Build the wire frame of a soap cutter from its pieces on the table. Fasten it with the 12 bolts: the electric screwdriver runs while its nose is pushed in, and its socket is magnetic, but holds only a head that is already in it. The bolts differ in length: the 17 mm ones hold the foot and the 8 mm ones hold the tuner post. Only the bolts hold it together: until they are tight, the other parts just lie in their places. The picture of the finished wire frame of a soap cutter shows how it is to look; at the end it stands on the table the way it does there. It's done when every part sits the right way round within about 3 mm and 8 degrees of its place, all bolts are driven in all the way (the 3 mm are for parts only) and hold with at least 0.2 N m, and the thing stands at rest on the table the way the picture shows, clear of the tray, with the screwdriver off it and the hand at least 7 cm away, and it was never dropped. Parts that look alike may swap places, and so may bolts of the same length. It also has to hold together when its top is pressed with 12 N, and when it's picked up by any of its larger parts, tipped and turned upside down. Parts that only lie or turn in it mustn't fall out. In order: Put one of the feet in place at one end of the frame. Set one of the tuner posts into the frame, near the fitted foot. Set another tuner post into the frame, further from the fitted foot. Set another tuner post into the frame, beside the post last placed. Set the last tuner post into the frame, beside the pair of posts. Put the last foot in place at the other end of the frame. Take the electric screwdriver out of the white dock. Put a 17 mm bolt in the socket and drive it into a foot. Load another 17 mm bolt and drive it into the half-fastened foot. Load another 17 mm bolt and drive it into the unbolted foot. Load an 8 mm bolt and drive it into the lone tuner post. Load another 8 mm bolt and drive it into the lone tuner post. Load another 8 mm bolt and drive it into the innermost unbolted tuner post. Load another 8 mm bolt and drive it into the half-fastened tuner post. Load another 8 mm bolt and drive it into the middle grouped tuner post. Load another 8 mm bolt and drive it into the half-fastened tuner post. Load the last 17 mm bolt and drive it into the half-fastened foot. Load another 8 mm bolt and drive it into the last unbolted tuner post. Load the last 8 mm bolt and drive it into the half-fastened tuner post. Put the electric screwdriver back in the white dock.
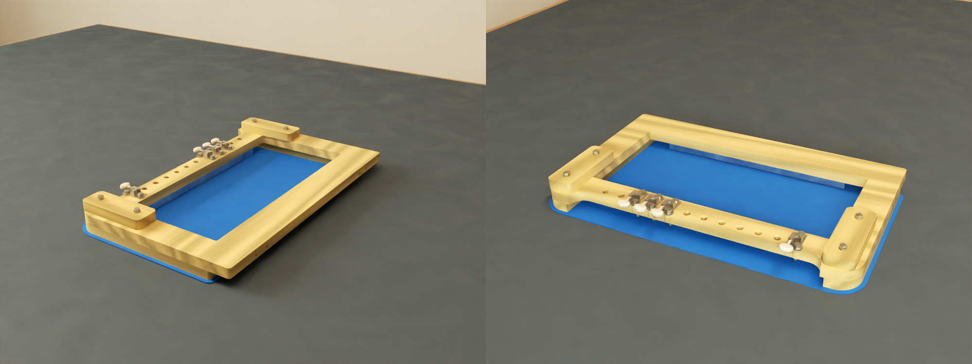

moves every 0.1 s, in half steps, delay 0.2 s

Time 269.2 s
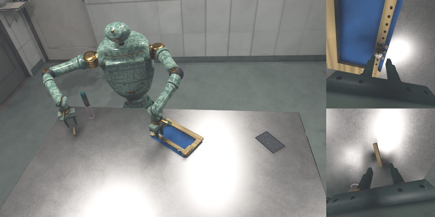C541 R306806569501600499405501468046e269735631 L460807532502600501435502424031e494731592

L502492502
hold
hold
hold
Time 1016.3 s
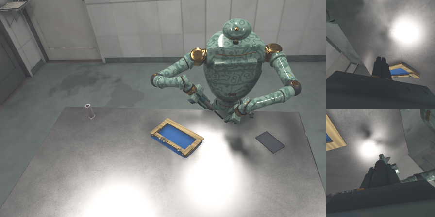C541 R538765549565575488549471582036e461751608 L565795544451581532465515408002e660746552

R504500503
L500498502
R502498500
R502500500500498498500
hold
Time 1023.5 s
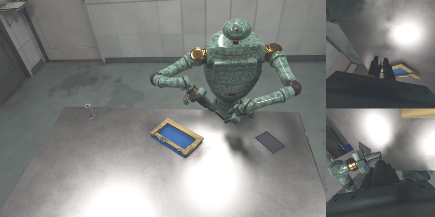C541 R540765548565575486435564541036e460749608 L565795544451581532465516408015e660746552

R491486503 L509490497
R483484503500500502500 L521488497498500498494
R473484502499500504500 L537486498495502495500
R458488497501500508500 L557486498493502493500
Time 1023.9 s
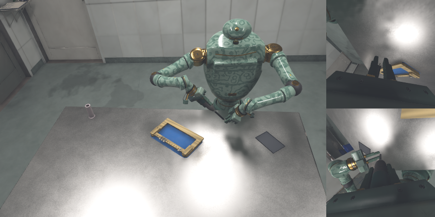C541 R539764549565575487435564541036e460749609 L566794543451581532465515408015e661745552

R441492492504500513500 L578486497492502488500
R421498485505500519500 L594488498491502484500
R406504480506500525500 L606486500487504484500
R397506476505500529500 L611486501487504482500
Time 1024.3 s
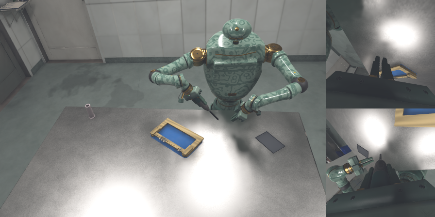C541 R530762548560579488431559541036e458745611 L578791542456585529465513407008e670741553

R391508473505500531500 L616486499487504482500
R387508473507500532500 L616486499487504482500
R385506474507500532500 L615488501487504480500
R385504474506500534500 L613488501489504480500
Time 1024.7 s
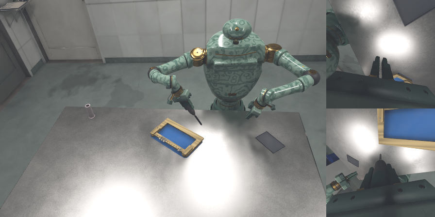C541 R508764542542590491420542543036e457739610 L601788542467592520465508407008e687733558

R385502474506502534500 L613488501489504480500
R391504473505502531500 L615488501487504480500
R398506477503500529500 L615486501487504480500
R416510482504500525500 L611484501489504480500
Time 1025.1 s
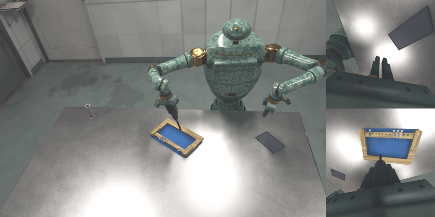C541 R483766536520598496413519545036e458734607 L625786542480597512463504407008e701726568

R437512487503500519500 L608486500491504480500
R461516491502500513500 L591488499491502484500
R479518494 L569490500492502486500
R490516498 L545492500496502489500
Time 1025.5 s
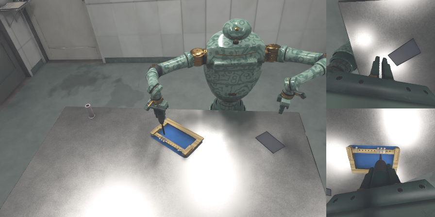C541 R465769532503600499411503545036e460731603 L649783542494600504461501408008e713722580

R496510499500500502500 L524494500
R500504502 L512496500
R502500502
hold
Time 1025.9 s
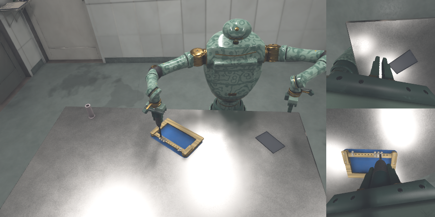C541 R462772531500600500411500545036e460732603 L659781542500600500460500408008e717722586

R500498500
hold
hold
hold
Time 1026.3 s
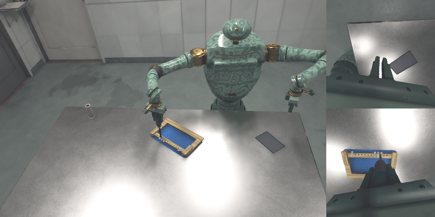C541 R462773531500600500411500545036e460733603 L660781542501600500460501408008e717722587

hold
hold
hold
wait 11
R502498500
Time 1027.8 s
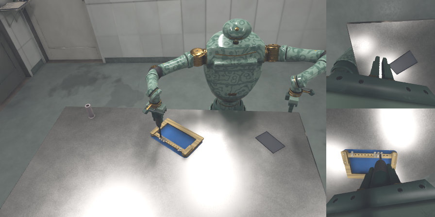C541 R462773531500600500411500545036e460733603 L660781542501600501460501408008e717722586

R502502500
R502506502
R502504502
hold
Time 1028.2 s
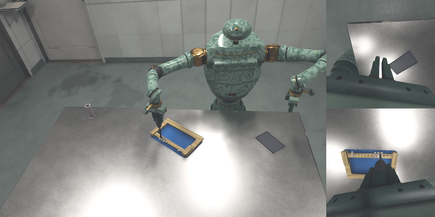C541 R462774531500600500411500545036e460733603 L660781542501600501460501408008e717722586

R502498500
hold
hold
R502498502
